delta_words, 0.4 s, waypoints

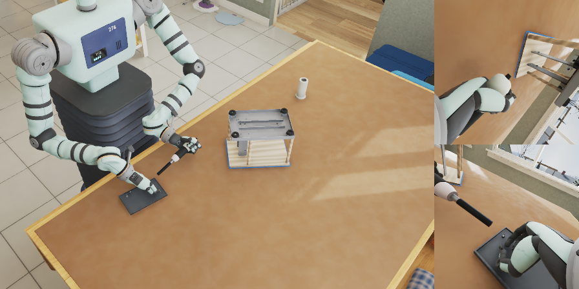R -229 1127 860, 25 93 28, 76 -1 -65, 3, tips 15 28 90, 15 51 92, 6 36 62. L -61 1041 985, 76 -34 -56, -36 -93 7, 0, tips 31 -54 86, 16 -29 61, 5 -28 60. Base. Camera 1892, 1 72 69, 100 -1 0

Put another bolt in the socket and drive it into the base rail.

R right 0 close 1t500500500i500500500m500500500 L left 7 down 4 near 12 tipaway 0t498491494i501491480m500488487 B500500500
